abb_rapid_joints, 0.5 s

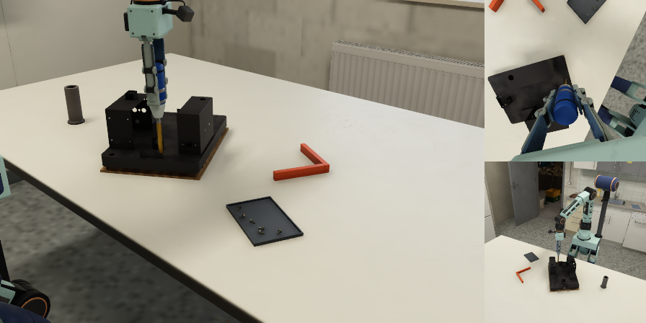R joints -23 16 -43 113 13 56 31, 433 -104 190, 0 0 -100, -84 -54 0, 36. Torso joints 285. Base. Camera -203 -953 514, 66 62 -42, 69 -73 0
MoveAbsJ [-22.7,16.1,-42.8,113.1,13.2,55.7,30.8], vmax, fine, tool0;
g_MoveTo 35.8;
Set_torso [285.4];
Set_base [0.0,0.0,0.0];

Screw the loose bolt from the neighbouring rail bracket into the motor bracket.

MoveAbsJ [-22.4,16.3,-42.7,113.3,13.5,55.3,30.4], vmax, fine, tool0;
g_MoveTo 0.0;
Set_base [0.0,-0.2,0.0];
